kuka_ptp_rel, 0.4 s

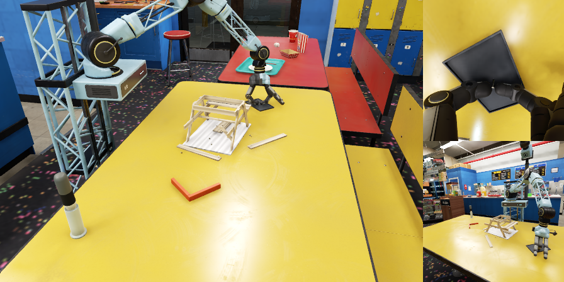R joints -42 62 -16 77 6 44 22, 752 383 8, 6 -16 -99, 99 13 4, 4, tips 0 -15 158, 30 125 157, 0 12 160, -30 123 159. Torso joints 509. Base. Camera 729 -1325 729, -13 86 -49, 99 14 -1

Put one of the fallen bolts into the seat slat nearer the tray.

PTP_REL {A1 0.00, A2 -0.05, A3 -0.01, A4 -0.02, A5 -0.01, A6 0.07, A7 0.00}
GRIP(0.0)
SET_thumb({thumb_x 0.0, thumb_y 5.4, thumb_z -0.1})
SET_middle({middle_x 0.0, middle_y -5.2, middle_z 0.1})
